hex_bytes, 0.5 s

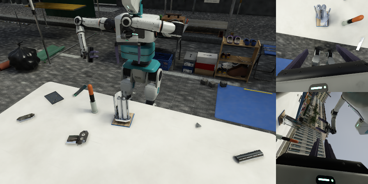R -339 605 1383, 58 -36 -73, 8 -87 49, 22. L -74 547 1124, -1 100 0, -100 -1 6, 126. Base. Camera 887, -1 58 82, 100 2 0

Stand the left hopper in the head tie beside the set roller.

65A63178992B4A2AB8D31800800800800800800048800800800
